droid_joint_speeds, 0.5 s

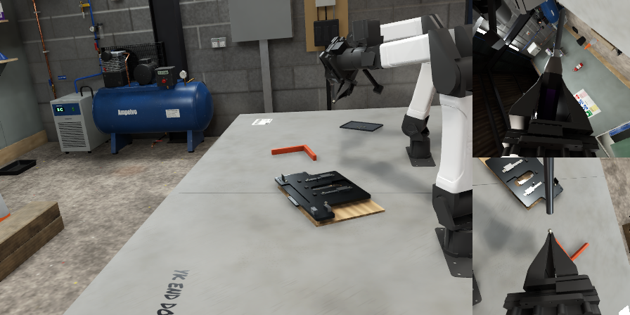R joints -22 -14 112 70 50 72, 328 -256 212, 40 54 -74, 91 -12 40, 2. L joints 59 0 100 -4 102 37, 331 -135 319, 68 -73 -11, 55 61 -57, 30. Camera 276 1222 540, 25 -91 -32, -97 -23 -10

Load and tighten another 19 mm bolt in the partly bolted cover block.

[0.06, -0.09, 0.07, -0.02, -0.09, 0.42, 1.00, 0.00, 0.00, 0.00, 0.00, 0.00, 0.00, 0.74]
